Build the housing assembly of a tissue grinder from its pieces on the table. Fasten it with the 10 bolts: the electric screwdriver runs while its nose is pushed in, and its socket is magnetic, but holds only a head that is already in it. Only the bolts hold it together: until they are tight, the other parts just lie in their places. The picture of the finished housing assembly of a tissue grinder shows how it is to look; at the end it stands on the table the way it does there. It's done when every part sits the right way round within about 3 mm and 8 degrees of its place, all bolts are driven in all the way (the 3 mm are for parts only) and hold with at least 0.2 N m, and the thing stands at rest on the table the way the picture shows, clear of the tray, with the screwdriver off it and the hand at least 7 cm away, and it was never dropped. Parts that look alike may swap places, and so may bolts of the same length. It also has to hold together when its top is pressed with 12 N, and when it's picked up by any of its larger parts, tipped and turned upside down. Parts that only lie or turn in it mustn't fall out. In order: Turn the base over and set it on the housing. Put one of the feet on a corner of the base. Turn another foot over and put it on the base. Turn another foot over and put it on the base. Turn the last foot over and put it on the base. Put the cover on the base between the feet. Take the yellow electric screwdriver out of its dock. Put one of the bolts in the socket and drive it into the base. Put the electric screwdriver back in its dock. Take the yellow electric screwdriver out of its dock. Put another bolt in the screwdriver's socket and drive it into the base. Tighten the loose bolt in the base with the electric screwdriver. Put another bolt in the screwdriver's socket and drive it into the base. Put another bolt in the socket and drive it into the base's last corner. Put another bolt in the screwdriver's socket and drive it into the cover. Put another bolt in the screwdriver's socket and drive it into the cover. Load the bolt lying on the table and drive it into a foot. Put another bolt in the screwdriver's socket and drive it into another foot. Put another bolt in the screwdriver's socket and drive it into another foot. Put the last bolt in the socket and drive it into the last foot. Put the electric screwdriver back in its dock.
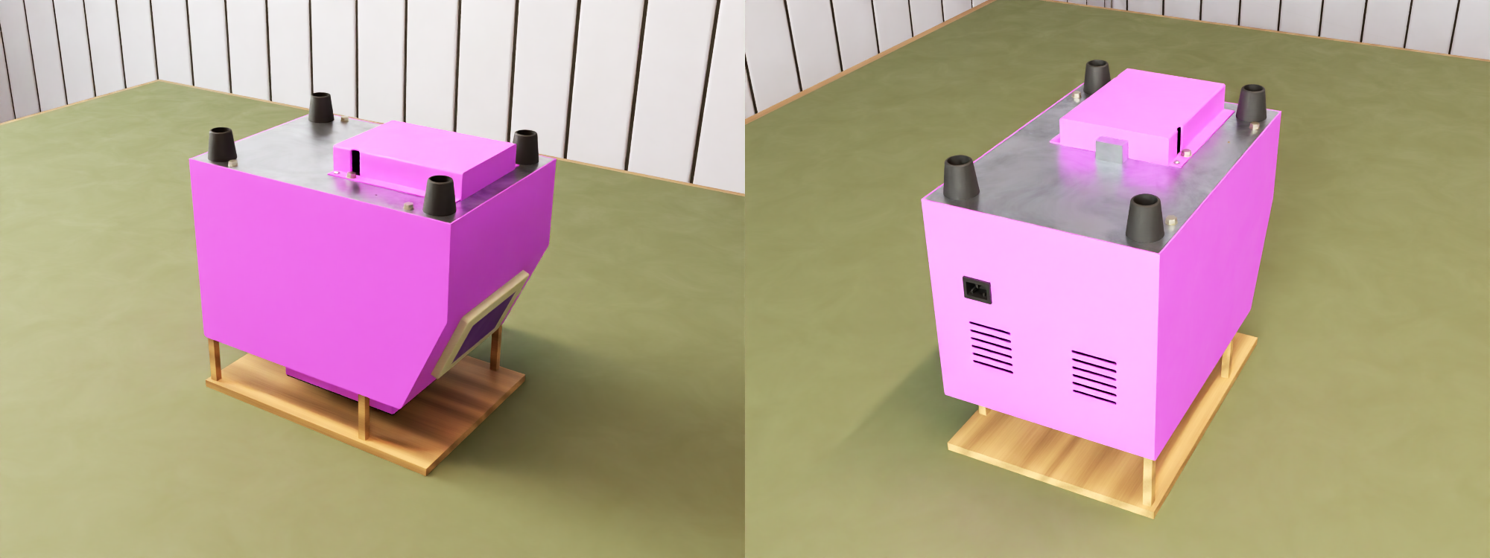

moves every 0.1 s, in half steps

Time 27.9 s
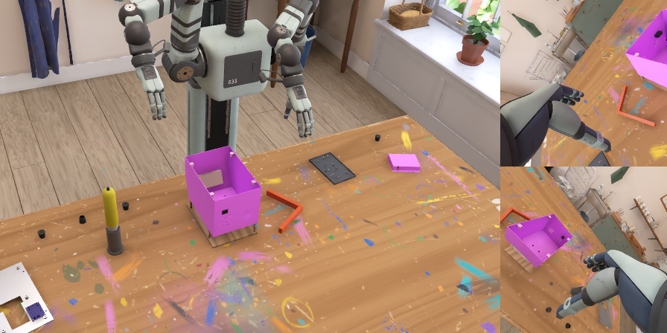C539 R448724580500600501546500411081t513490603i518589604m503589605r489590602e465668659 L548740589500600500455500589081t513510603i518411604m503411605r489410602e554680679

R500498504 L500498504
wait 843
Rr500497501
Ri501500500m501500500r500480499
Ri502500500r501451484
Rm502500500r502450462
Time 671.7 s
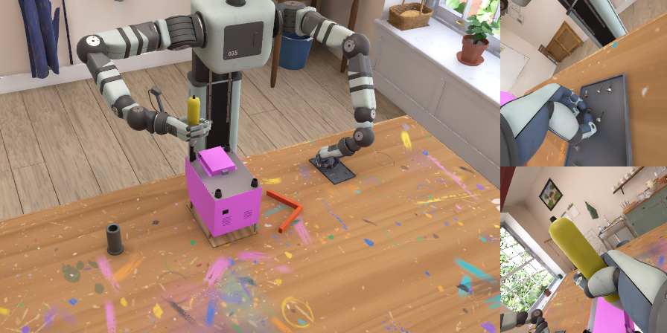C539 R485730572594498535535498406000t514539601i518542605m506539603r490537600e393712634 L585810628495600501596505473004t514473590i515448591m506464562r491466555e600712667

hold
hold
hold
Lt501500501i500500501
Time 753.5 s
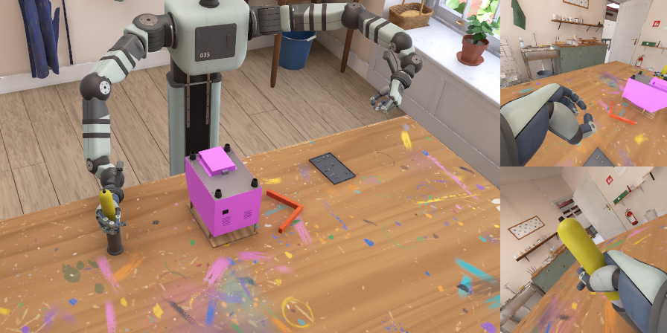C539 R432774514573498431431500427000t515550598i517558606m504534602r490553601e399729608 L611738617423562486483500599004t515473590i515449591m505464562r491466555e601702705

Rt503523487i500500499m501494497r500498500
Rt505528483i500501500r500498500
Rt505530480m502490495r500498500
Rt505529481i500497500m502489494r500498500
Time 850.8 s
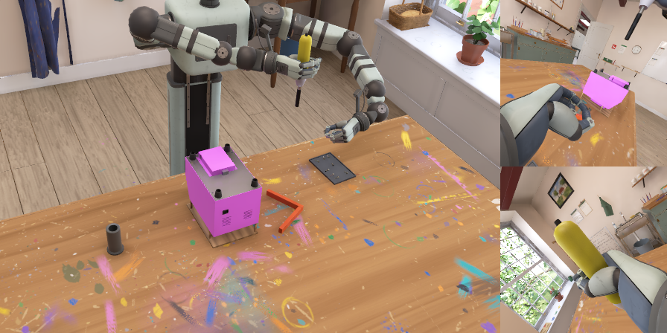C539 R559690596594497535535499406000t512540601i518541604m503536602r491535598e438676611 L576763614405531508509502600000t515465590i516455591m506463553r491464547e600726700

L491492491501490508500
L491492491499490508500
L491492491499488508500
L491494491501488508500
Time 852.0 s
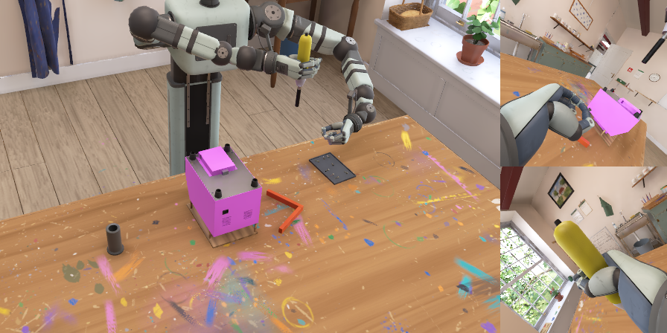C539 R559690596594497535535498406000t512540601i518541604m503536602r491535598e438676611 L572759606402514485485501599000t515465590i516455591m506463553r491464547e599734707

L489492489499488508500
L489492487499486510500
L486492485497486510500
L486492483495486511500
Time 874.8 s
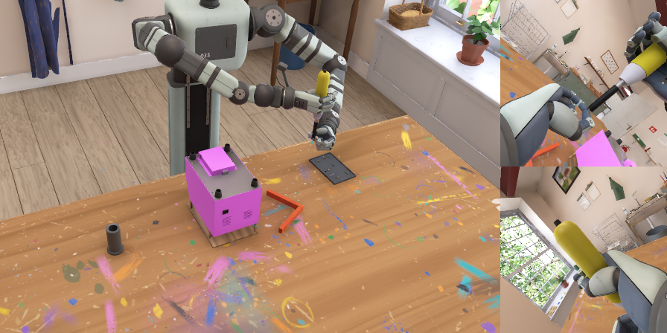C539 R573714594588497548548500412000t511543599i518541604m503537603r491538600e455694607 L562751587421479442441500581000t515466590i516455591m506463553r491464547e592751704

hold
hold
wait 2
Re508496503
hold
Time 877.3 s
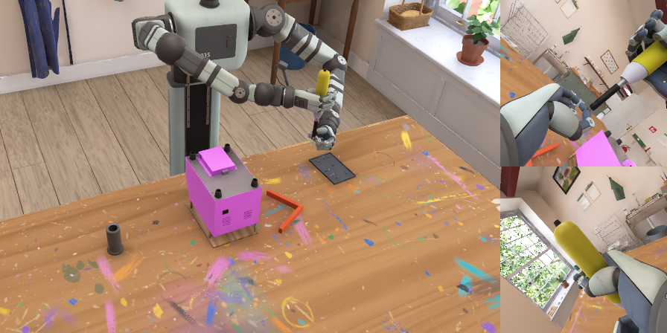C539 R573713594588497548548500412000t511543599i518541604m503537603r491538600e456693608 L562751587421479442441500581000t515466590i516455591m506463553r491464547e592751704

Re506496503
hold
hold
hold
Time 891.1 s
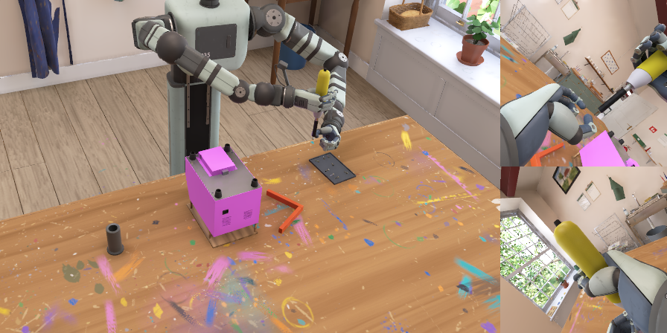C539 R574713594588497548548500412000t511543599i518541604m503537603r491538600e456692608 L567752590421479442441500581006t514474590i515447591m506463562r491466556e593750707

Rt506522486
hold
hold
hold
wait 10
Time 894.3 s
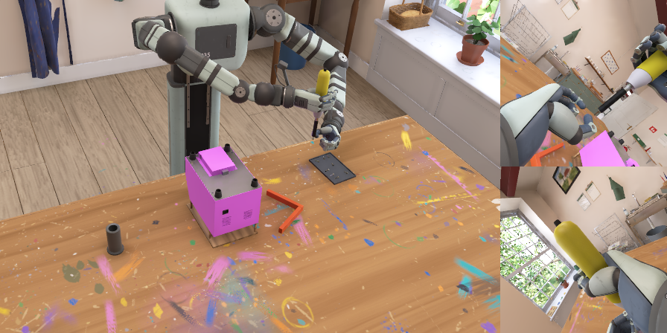C539 R574713594588497548548500412000t511543599i518541604m503537603r491538600e456692608 L567752590421479442441500581006t514474590i515447591m506463562r491466556e593750707

hold
hold
hold
hold
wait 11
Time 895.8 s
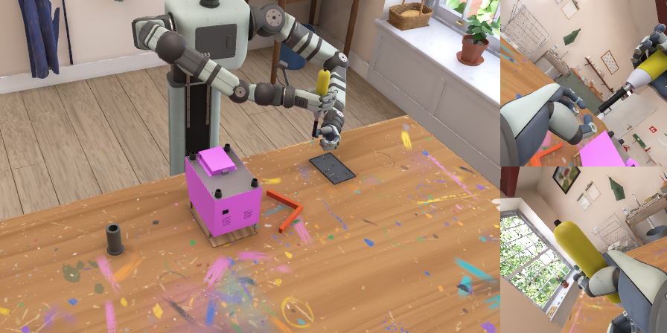C539 R574713594588497548548500412000t511543599i518541604m503537603r491538600e456692608 L567752590421479442441500581006t514474590i515447591m506463562r491466556e593750707

hold
hold
hold
hold
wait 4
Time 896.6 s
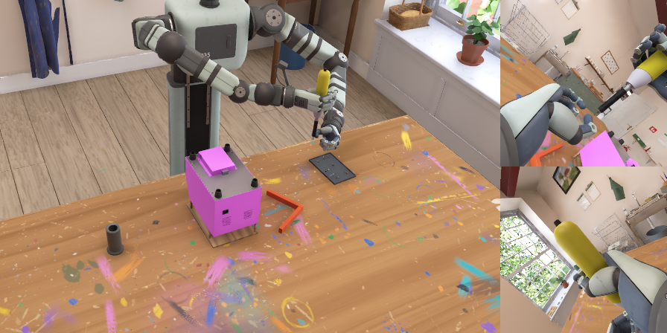C539 R574713594588497548548500412000t511543599i518541604m503537603r491538600e456692608 L567752590421479442441500581006t514474590i515447591m506463562r491466556e593750707

hold
hold
hold
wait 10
R490496497
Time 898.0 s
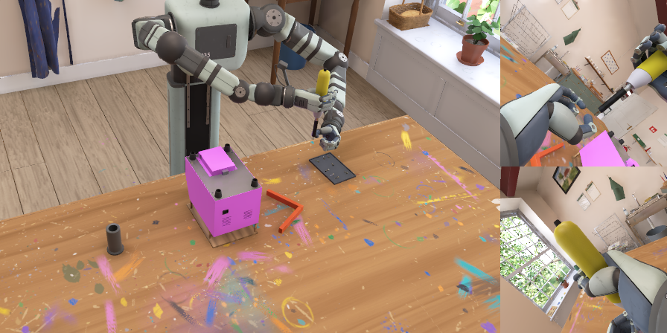C539 R574713594588497548548500412000t511543599i518541604m503537603r491538600e456692608 L567752590421479442441500581006t514474590i515447591m506463562r491466556e593750707

R481496492
R468498481
R457498470500502500500
R444500464500504500500
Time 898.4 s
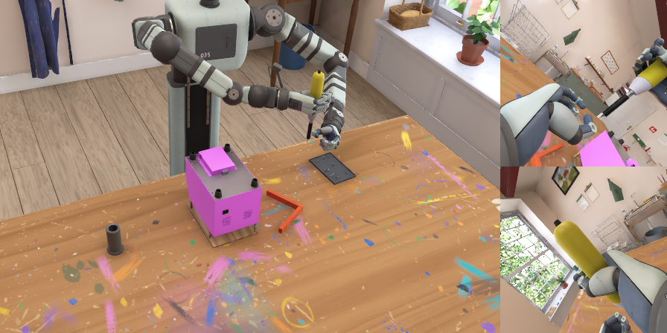C539 R568713589588497547547500412000t511543599i518541604m503537603r491538600e451692607 L567752590421479442441500581006t514474590i515447591m506463562r491466556e593750707

R437500460500504502500 L496494500
R433498457500504502500 L492484497502500496500
R433498457498504500500 L485472490503500492500
R433500457498504500500 L476454482507500489500
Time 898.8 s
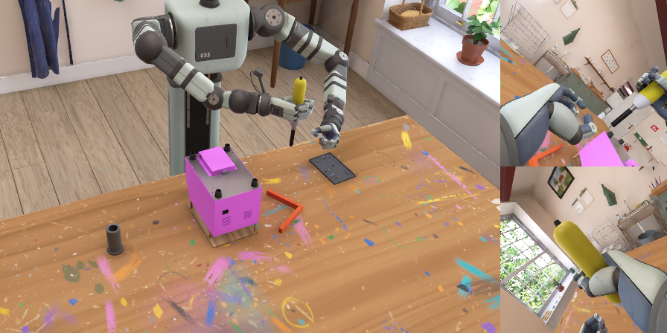C539 R555714580590497544544500410000t511543599i518541604m503537603r491538600e441691604 L565750589420482442441500581006t514474590i515447591m506463562r491466556e594748706

R433500455500506500500 L469440475510500485500e510472479
R433500457 L465430472512500483500
R433500459498504500500 L463426470514500480500
R433500457498506500500 L460424468514500480500
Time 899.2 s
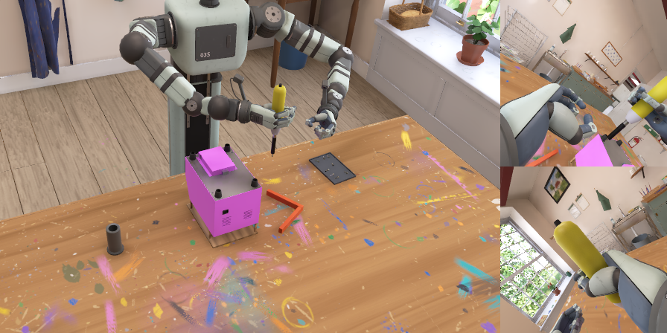C539 R541714570591497541541500409000t511543599i518541604m503537603r491538600e431691603 L559736583419497441441500581006t514474590i515447591m506463562r491466556e596740701

R433498457 L460424468514500480500
R433498457500504500500 L460426468514500480500e495460438
R435500457500506502500 L460424468514500480500
R442502462 L460426468514500480500
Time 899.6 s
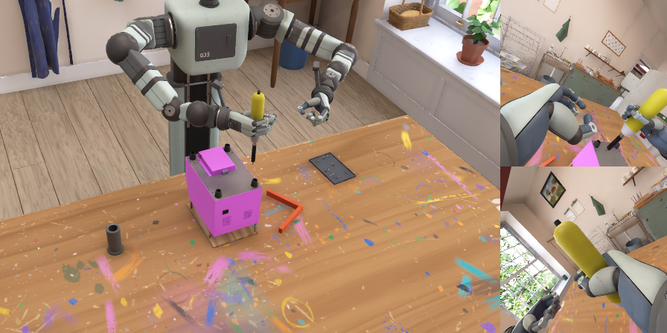C539 R528715561593497538538500407000t511543599i518541604m503537603r491538600e422693603 L551723576420512442441500581006t514474590i515447591m506463562r491466556e596731688

R450504469500502500500 L462426468514500480500
R466510480500502500500 L465432472512500483500
R481512488 L469442477510500485500
R492508497 L478458484509500489500
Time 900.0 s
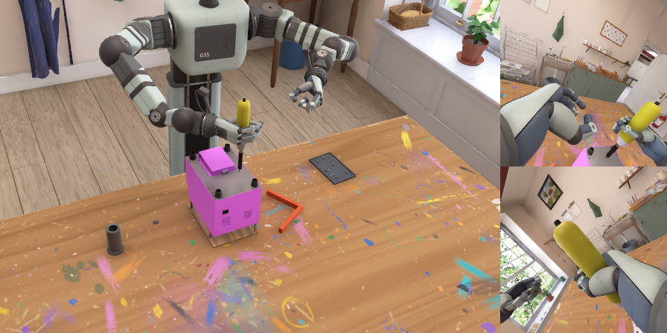C539 R519717554593496536536500407000t511543599i518541604m503537603r491538600e418695603 L543707568422530444442500581006t514474590i515447591m506463562r491466556e592717675

R498506502 L487472491505500491500e481476470
L494484499
hold
hold
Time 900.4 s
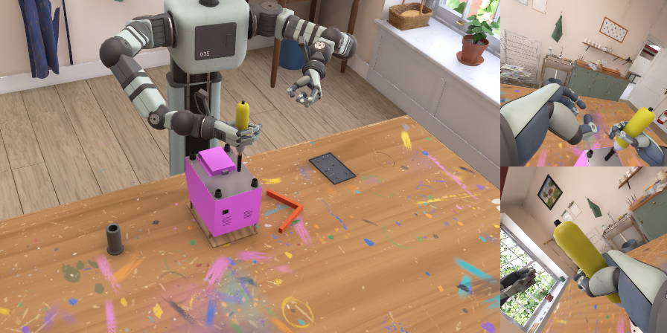C539 R519718554593497536536500407000t511543599i518541604m503537603r491538600e418696602 L541704567424534445442501581006t514474590i515447591m506463562r491466556e590714672

hold
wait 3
Lt500501501i500500501
Lt501504505i499495507
Lt500515513i497483513
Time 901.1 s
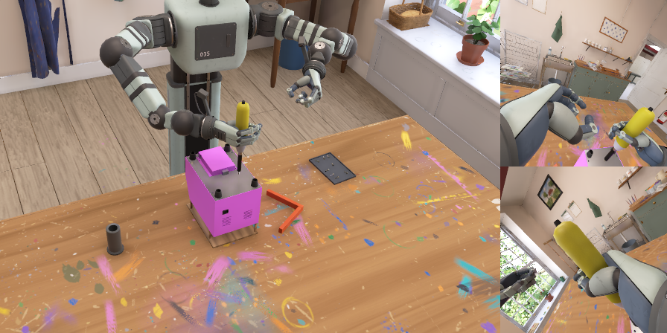C539 R519718554593496536536500407000t511543599i518541604m503537603r491538600e418696602 L541704567424534445442501581010t515476594i514443597m506463562r491466556e590714672

Lt499527513i498471511
Lt500529507i499474505
Lt499522501i501482499
Lt499511499
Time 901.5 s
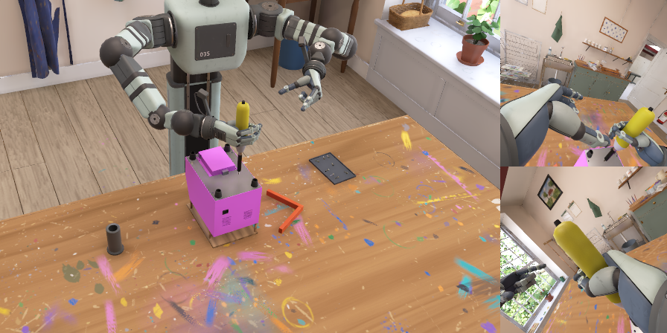C539 R519718554593496536536500407000t511543599i518541604m503537603r491538600e418696602 L541704567424534445442501581058t514508604i513412604m506463562r491466556e590714672

Lt498505499
hold
hold
hold
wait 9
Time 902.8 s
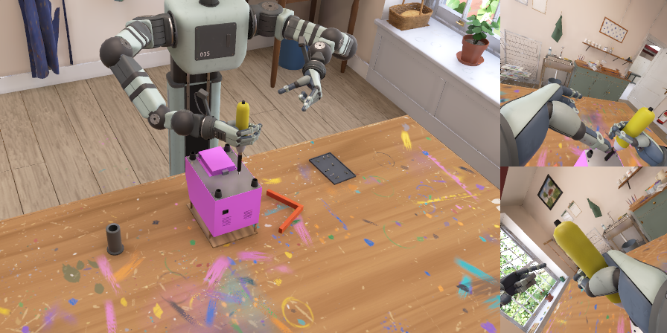C539 R519718554593496536536500407000t511543599i518541604m503537603r491538600e418696602 L541704567424534445442501581061t512511603i513411604m506463562r491466556e590714672

hold
hold
hold
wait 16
R500498504
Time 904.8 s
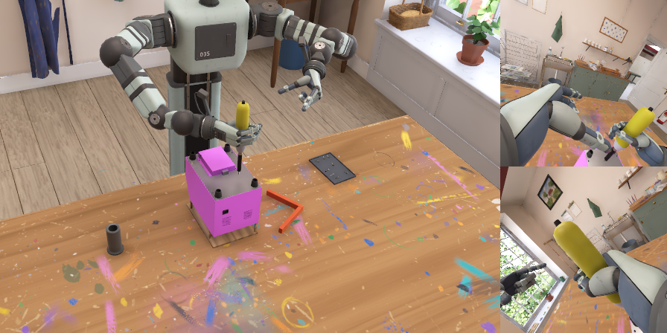C539 R519718554593496536536500407000t511543599i518541604m503537603r491538600e418696602 L541704567424534445442501581061t512511603i513411604m506463562r491466556e590714672

R506498503
R515498504
R523498506
R527498507
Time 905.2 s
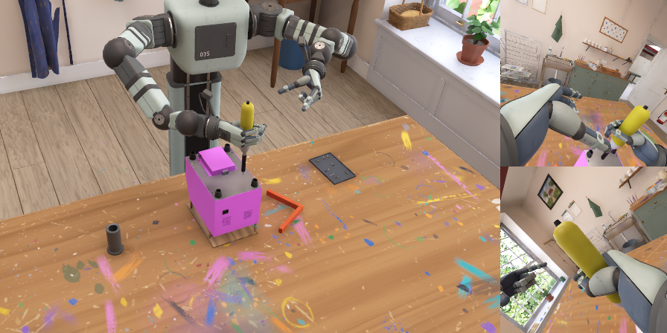C539 R523719554593496536536500407000t511543599i518541604m503537603r491538600e420696602 L541704567424534445442501581061t512511603i513411604m506463562r491466556e590714672

R527498509
R527498509
R525498507
R521502506
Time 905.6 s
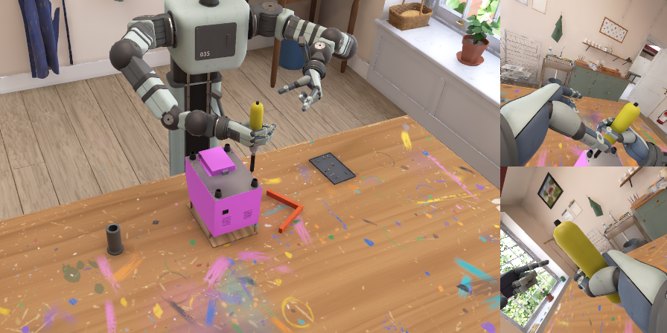C539 R529719555593496536536500407000t511543599i518541604m503537603r491538600e425696601 L541704567424534445442501581061t512511603i513411604m506463562r491466556e590714672

R513512505
R506516503
R500514504
R498510504
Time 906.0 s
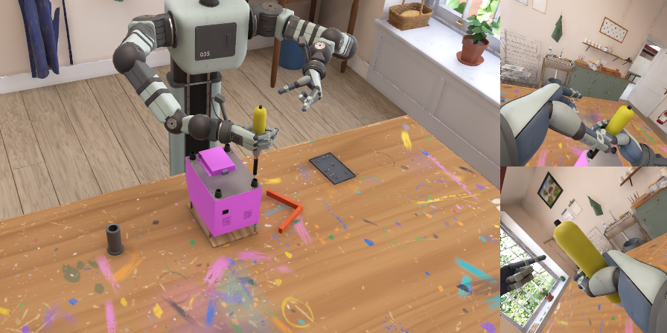C539 R530722555593496536536500407000t511543599i518541604m503537603r491538600e427699601 L541704567424534445442501581061t512511603i513411604m506463562r491466556e590714672

R498508504
R498504504
R498502502
hold
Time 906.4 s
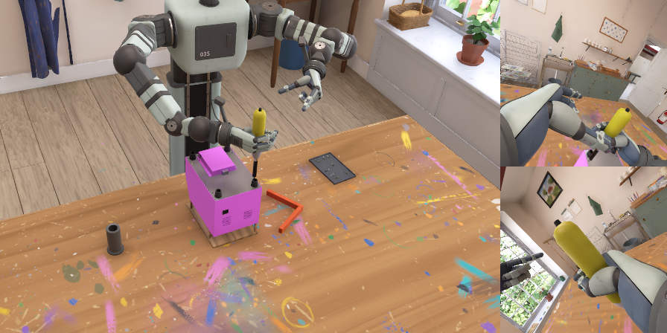C539 R530724555593497536536500407000t511543599i518541604m503537603r491538600e427700601 L541704567424534445442501581061t512511603i513411604m506463562r491466556e590714672

hold
hold
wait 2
Re510498501
hold
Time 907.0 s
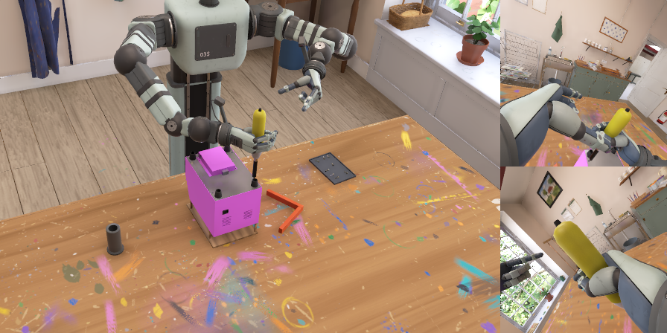C539 R530724555593496536536500407000t511543599i518541604m503537603r491538600e428700601 L541704567424534445442500581061t512511603i513411604m506463562r491466556e590714672

hold
hold
hold
hold
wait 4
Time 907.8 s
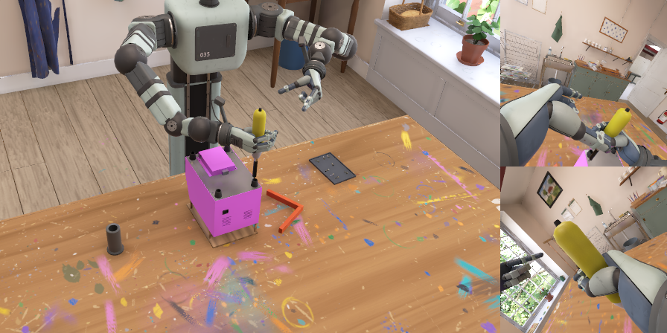C539 R530724555593496536536500407000t511543599i518541604m503537603r491538600e428699601 L541704567424534445442501581061t512511603i513411604m506463562r491466556e590714672

hold
hold
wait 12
R498498504
hold
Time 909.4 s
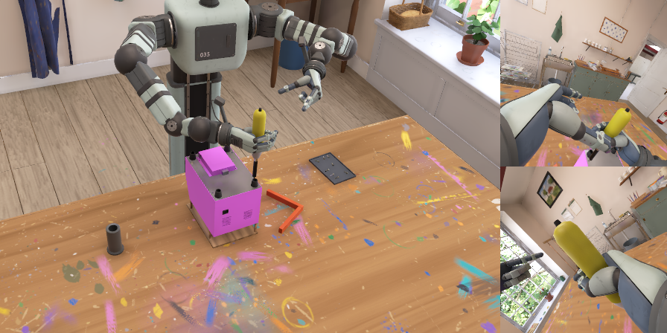C539 R530724555593496536536500407000t511543599i518541604m503537603r491538600e428699601 L541704567424534445442501581061t512511603i513411604m506463562r491466556e590714672

R498500504
R498502504
R498504502
hold
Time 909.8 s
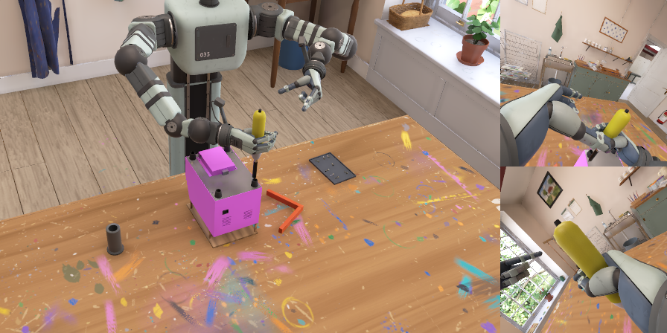C539 R530725555593496536536500407000t511543599i518541604m503537603r491538600e428700601 L541704567424534445442501581061t512511603i513411604m506463562r491466556e590714672

hold
hold
hold
hold
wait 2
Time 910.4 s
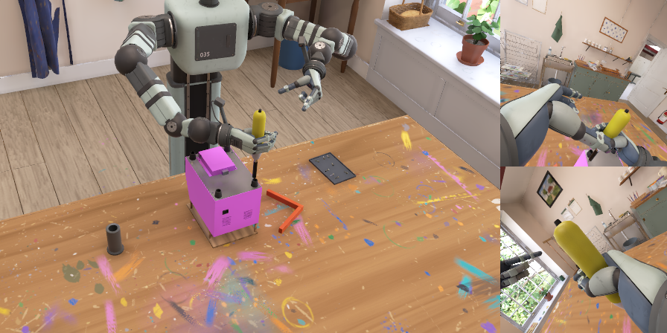C539 R530725555593497536536500407000t511543599i518541604m503537603r491538600e428700601 L541704567424534445442501581061t512511603i513411604m506463562r491466556e590714672

R498498504500502500500
hold
hold
hold
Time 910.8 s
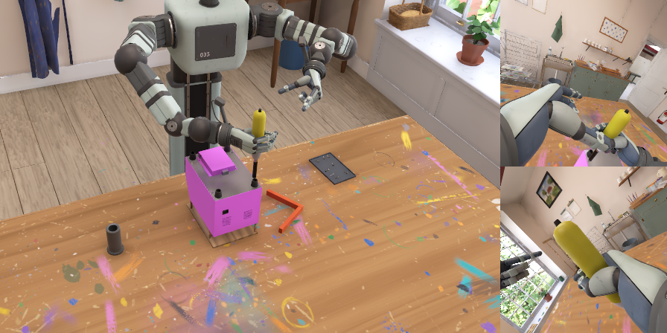C539 R530725555594497535535500406000t511543599i518541604m503537603r491538600e428700601 L541704567424534445442501581061t512511603i513411604m506463562r491466556e590714672

hold
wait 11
R500496502
R500494502
hold
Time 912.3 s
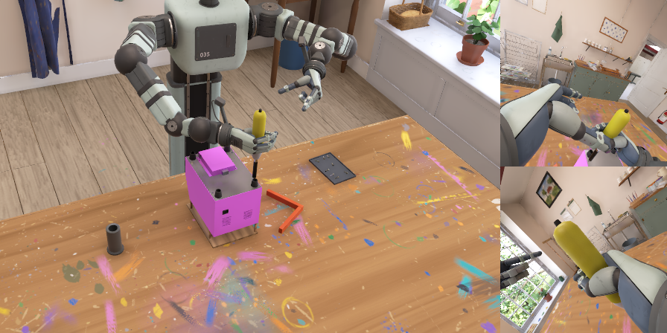C539 R530725555594497535535500406000t511543599i518541604m503537603r491538600e428700601 L541704567424534445442501581061t512511603i513411604m506463562r491466556e590714672

hold
hold
hold
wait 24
R496498504
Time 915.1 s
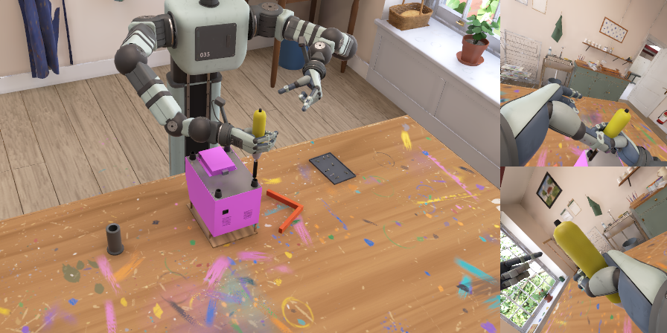C539 R530725555594496535535500406000t511543599i518541604m503537603r491538600e428700601 L541704567424534445442501581061t512511603i513411604m506463562r491466556e590714672

R494498505
R494498503
hold
R500498502
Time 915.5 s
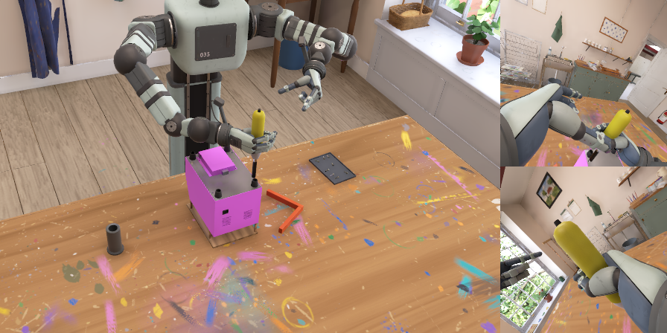C539 R530725555594496535535500406000t511543599i518541604m503537603r491538600e428700601 L541704567424534445442501581061t512511603i513411604m506463562r491466556e590714672

R502500500
hold
R500500500
hold
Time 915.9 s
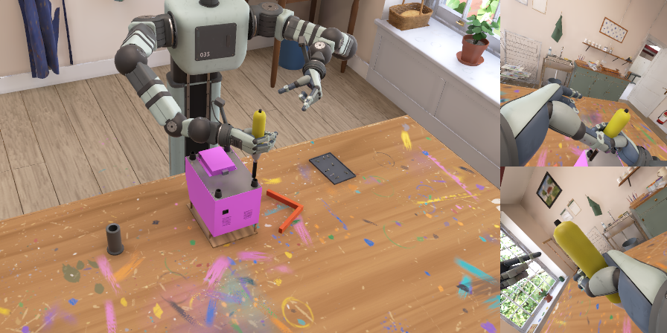C539 R530725555594497535535500406000t511543599i518541604m503537603r491538600e428700601 L541704567424534445442501581061t512511603i513411604m506463562r491466556e590714672

hold
R498498504
R497498506
R497498506
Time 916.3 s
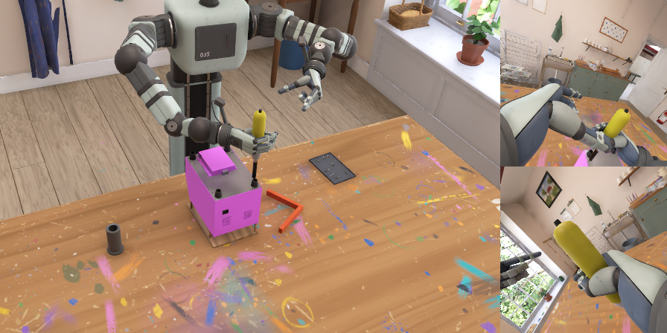C539 R530725555594497535535500406000t511543599i518541604m503537603r491538600e428700601 L541704567424534445442501581061t512511603i513411604m506463562r491466556e590714672

R497496508
R499496506
R500496502
R500496500
